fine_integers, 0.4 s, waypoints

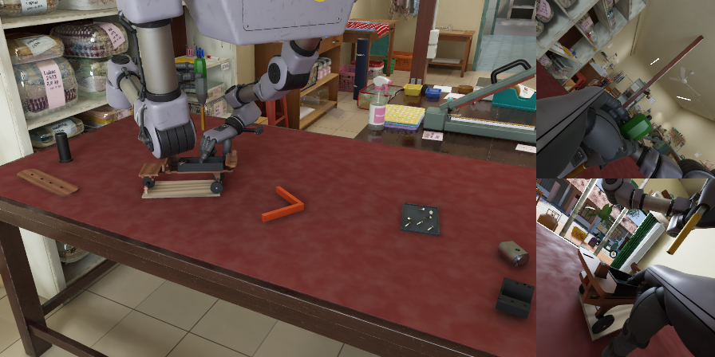R 435 -54 820, -13 43 -89, -24 86 45, 70, tips 15 -12 123, 26 103 125, 5 44 74, -11 40 66, -27 38 59. L 423 -27 1115, -44 -90 -2, -89 44 -12, 27, tips 15 -24 125, 22 -66 125, 5 -67 125, -13 -66 122, -31 -61 109. Base. Camera -769 480 1391, 77 -47 -43, -53 -85 -1
43493,-5439,82037,4086,-29651,-7042,7050,1481,-1225,12272,2566,10280,12493,500,4369,7386,-1130,4001,6572,-2708,3777,5935,42275,-2739,111512,8037,-14696,9488,2711,1532,-2439,12451,2220,-6642,12529,500,-6657,12524,-1251,-6648,12151,-3095,-6079,10938,0,0,0

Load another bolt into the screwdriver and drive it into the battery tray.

43459,-6432,86289,4293,-29987,-6826,5727,1482,-325,12472,2399,9092,12748,500,4370,7396,-1141,3997,6550,-2710,3776,5955,45762,-1968,115995,8048,-15184,10603,1238,2076,-5785,11245,2117,-4701,11820,500,-5814,12237,-1452,-6308,12064,-3307,-6040,10947,-10,17,-3
